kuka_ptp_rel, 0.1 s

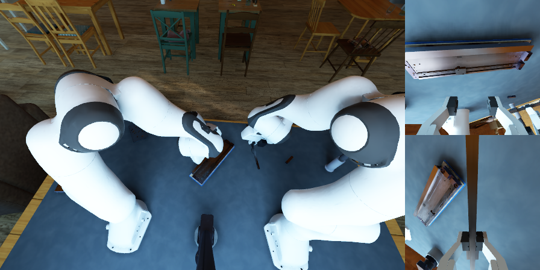R joints -11 3 29 152 49 26 -37, 454 -216 123, -1 38 -93, 17 -91 -37, 9. L joints 21 9 29 149 44 12 -117, 373 8 124, 0 -34 -94, 83 -52 18, 42. Camera -87 7 904, 58 5 -81, 9 -100 0

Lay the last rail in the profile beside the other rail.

R: PTP_REL {A1 -0.72, A2 -0.37, A3 -0.21, A4 -1.17, A5 5.22, A6 3.87, A7 -5.90}
R: GRIP(0.0)
L: PTP_REL {A1 -3.82, A2 -1.12, A3 1.91, A4 -0.66, A5 10.42, A6 3.21, A7 -10.96}
